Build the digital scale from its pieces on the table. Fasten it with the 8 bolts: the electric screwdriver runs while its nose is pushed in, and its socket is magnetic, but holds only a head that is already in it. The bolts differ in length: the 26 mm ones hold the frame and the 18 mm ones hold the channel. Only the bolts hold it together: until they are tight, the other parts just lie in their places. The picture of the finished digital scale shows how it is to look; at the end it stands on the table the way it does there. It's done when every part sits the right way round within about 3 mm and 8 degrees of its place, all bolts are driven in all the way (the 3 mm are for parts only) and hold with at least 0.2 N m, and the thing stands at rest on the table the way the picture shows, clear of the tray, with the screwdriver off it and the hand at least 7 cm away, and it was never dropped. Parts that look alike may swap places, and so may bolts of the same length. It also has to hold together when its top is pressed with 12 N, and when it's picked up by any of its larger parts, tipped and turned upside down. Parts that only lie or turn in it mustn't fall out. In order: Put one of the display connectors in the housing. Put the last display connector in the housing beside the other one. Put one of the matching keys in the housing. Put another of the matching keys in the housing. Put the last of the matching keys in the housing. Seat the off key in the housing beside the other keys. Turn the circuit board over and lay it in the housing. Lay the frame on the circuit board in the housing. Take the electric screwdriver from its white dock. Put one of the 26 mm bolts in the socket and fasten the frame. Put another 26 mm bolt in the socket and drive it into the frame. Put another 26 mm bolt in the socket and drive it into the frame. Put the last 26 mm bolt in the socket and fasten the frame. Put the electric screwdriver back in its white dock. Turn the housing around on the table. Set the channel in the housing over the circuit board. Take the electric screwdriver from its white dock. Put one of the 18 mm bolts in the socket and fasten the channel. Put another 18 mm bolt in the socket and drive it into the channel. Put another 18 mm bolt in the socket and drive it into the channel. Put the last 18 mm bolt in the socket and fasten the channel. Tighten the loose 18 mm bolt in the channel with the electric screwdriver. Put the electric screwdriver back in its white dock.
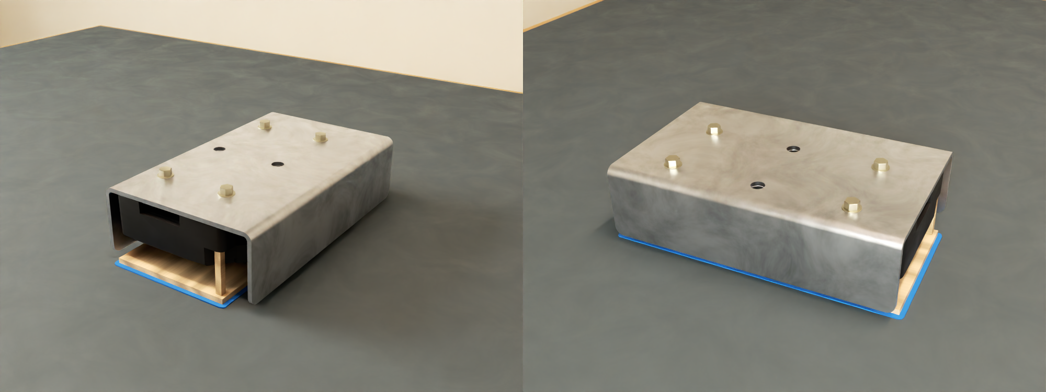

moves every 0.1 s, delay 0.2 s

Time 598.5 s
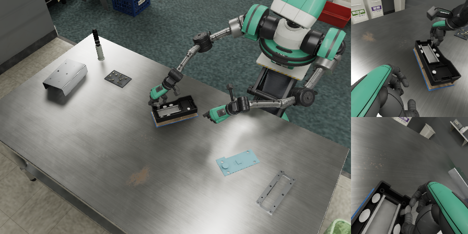C551 R477819534496600498404496473005t517532606i518562608m507544569r490541562l479540556e541775619 L549806510488579560591485538016t517475607i517431608m506457574r491460566l478461560e658779512

R504493501489496513500
R504493501490496511500
R503494500492497508500
R501496500496498505500
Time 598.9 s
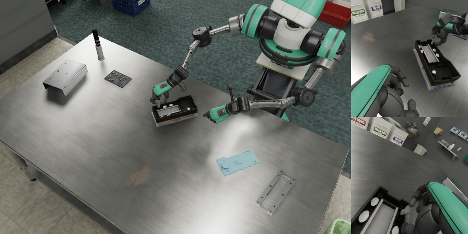C551 R478816534479596483408474470005t517532606i518562608m507544569r490541562l479540556e541774631 L550806510488579560591485538016t517475607i517431608m506457574r491460566l478461560e658779512

R501499500
hold
R500500500
hold
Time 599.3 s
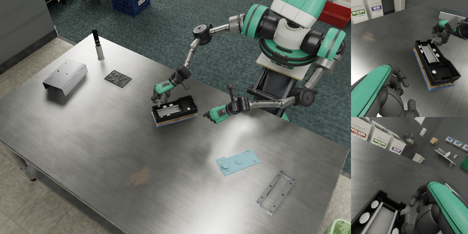C551 R479815534475595479410469470005t517532606i518562608m507544569r490541562l479540556e541774633 L549806510488579560591485538016t517475607i517431608m506457574r491460566l478461560e658779512

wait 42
R500500500501502500500
R500502500504504500500
R499504500507506501500
R499505500508507501500
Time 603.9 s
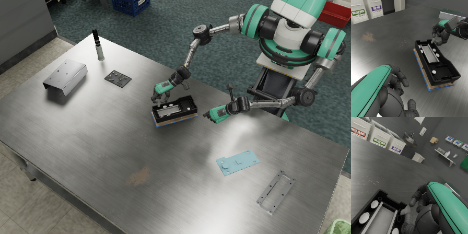C551 R479815534475595481409470471005t517532606i518562608m507544569r490541562l479540556e541775631 L550806510488579560591485538016t517475607i517431608m506457574r491460566l478461560e658779512

R499505500507506501500
R500507500504503501500
R500507500
R500506501
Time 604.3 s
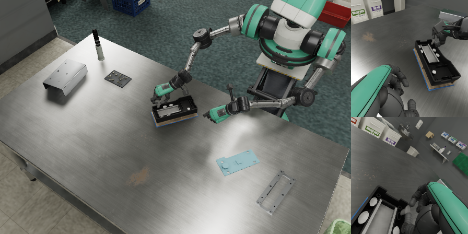C551 R478817534472596493407471476005t517532606i518562608m507544569r490541562l479540556e542777625 L549806510488579560591485538016t517475607i517431608m506457574r491460566l478461560e658779512

R501503501
R501502500
R501501500500501500500
R502500501
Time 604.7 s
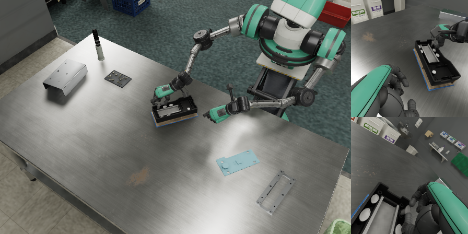C551 R478820535472596493407471476005t517532606i518562608m507544569r490541562l479540556e542778625 L549806510488579560591485538016t517475607i517431608m506457574r491460566l478461560e658779512

R503499501
R502500501501500499500
R501500500501500497500
R500500500502500494500
